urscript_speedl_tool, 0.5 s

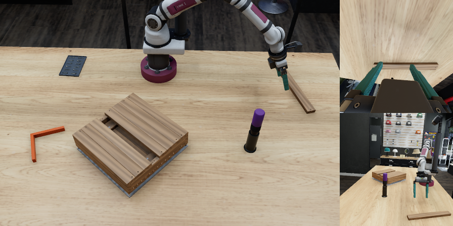R 464 979 1065, 35 94 1, -10 2 99, 78. Camera 1080, -1 74 67, 100 1 0

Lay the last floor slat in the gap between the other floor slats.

speedl(in_tool([-0.156, 0.072, 0.130, -0.12, -0.07, -0.18]), a=5)
rq_move(6)
